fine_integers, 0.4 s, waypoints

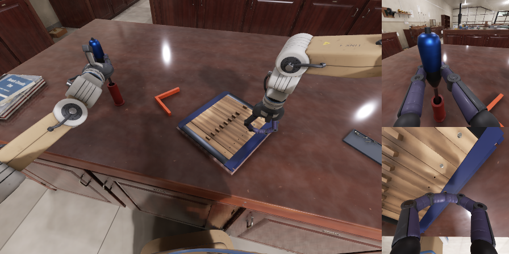R 455 -310 43, 0 0 -100, -39 -92 0, 0, tips 0 -7 129, 0 6 130. L 743 212 225, 99 -6 -9, -5 -100 2, 16, tips 0 -9 150, 0 -41 157. Base. Head -8 50. Camera 105 -11 544, 63 -9 -77, -14 -99 0
45489,-31046,4252,-30773,6219,-4,0,0,-678,12947,0,557,13003,74284,21238,22513,22882,-439,20806,1566,0,-885,15002,0,-4111,15657,0,0,0,-1382,8738

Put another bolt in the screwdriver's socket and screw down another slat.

45464,-31033,4205,-30773,6216,-9,0,0,-543,12924,0,-18,12596,74298,21290,27941,22885,-480,20805,100,200,-6046,10398,-200,2699,13759,-1,1,1,-1365,8737
